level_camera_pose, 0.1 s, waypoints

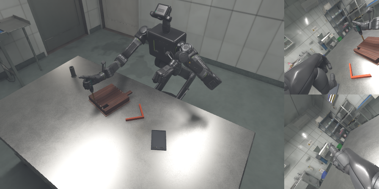R -364 831 967, -6 -1 -100, -100 1 6, 0, tips 65 95 80, 22 43 69, 5 42 70, -12 39 69, -29 46 72. L 104 784 951, -26 95 -17, 79 31 53, 5, tips 17 -32 106, 18 -62 108, 6 -43 74, -10 -40 66, -21 -39 60. Base. Camera 1059, 0 68 73, 100 -1 0
R409708492494499400400501506000t500500500i500500500m500500500r500500500l500500500 L526696488474595483579531553005t500500500i500500500m500500500r500500500l500500500 B500500500

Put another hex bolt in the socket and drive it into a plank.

R409709492493498400400501507000t499501500i500502498m500502497r500500497l500500499 L526696488474595484579531553005r500500498l500499500
